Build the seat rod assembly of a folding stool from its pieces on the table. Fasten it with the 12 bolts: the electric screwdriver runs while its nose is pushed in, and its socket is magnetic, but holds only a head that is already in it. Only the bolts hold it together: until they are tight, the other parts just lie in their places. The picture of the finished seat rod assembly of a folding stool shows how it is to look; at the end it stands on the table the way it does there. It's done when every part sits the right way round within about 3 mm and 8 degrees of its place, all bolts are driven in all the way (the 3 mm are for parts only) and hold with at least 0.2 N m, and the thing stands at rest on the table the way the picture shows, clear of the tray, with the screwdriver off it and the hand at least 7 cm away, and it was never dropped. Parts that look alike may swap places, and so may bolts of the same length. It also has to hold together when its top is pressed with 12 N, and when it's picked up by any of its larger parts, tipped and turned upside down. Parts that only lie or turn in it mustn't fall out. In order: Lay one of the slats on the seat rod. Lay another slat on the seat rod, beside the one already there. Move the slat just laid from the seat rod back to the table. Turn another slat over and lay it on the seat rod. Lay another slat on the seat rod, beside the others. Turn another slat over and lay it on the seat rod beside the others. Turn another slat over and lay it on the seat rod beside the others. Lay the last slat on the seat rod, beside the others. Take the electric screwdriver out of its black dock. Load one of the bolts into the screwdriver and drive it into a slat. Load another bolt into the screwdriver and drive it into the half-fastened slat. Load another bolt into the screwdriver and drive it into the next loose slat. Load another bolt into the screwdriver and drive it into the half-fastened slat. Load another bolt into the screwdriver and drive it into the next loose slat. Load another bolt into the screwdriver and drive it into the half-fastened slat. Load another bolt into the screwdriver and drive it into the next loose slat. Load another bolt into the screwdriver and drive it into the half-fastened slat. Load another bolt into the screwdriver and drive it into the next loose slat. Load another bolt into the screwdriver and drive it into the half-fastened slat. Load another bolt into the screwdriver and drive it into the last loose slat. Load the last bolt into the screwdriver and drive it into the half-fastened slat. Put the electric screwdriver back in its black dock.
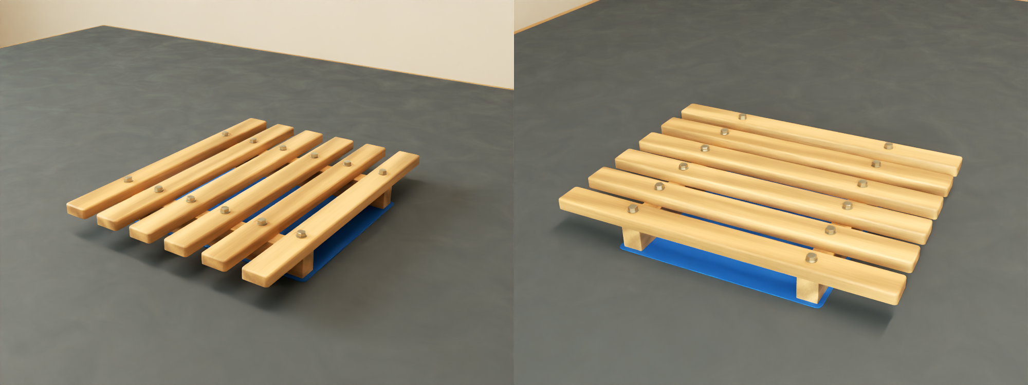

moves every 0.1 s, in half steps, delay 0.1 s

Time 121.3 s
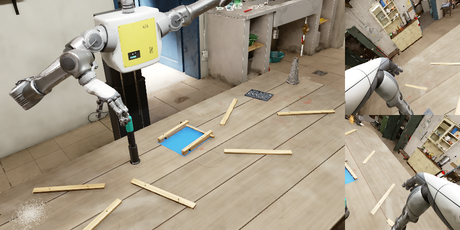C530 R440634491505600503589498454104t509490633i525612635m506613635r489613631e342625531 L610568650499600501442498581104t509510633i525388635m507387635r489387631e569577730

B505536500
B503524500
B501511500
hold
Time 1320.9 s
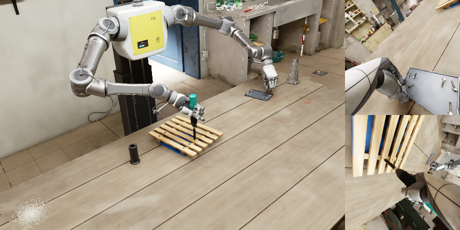C530 R521672539570534437545549575000t525582620i525578592m506549579r488546577e389630565 L633708672500600502482498598000t518460622i519438624m507453580r489457571e579630766

R498508499
R498508499
hold
R496506500
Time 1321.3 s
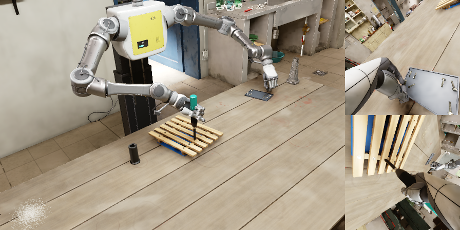C530 R521672539570534437544549575000t525582620i525578592m506549579r488546577e390630565 L633708672500600502482498598000t518460622i519438624m507453580r489457571e579630766

hold
hold
hold
hold
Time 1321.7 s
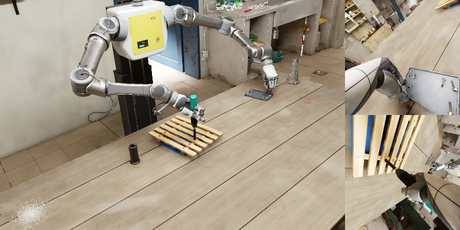C530 R521672538569535437544548575000t525582620i525578592m506549579r488546577e390630565 L633708672500600502482498598000t518460622i519438624m507453580r489457571e579630766

R496506500
hold
hold
R497506501
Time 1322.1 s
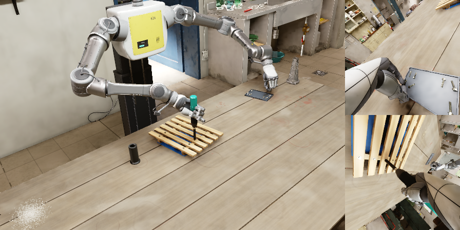C530 R521673538569535437544548575000t525582620i525578592m506549579r488546577e390630565 L633708672500600502482498598000t518460622i519438624m507453580r489457571e579630766

R497508501
hold
hold
hold
